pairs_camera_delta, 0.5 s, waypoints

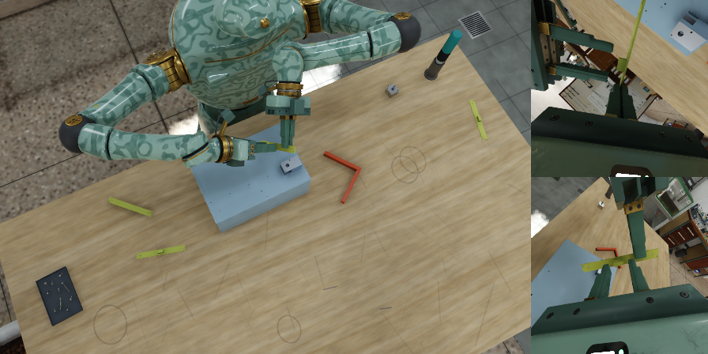R 3 -78 1155, 81 -7 58, 59 17 -79, 32. L 55 -86 1141, -4 99 17, 81 -7 58, 2. Base. Camera 1384, 0 -32 -95

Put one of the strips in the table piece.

R: position x=+16 y=+0 z=+13 rotation rx=+0.0 ry=+0.0 rz=+0.0 | L: position x=+0 y=+1 z=+0 grip=-2 | base forward=+0 left=+0 turn_left=+0.0
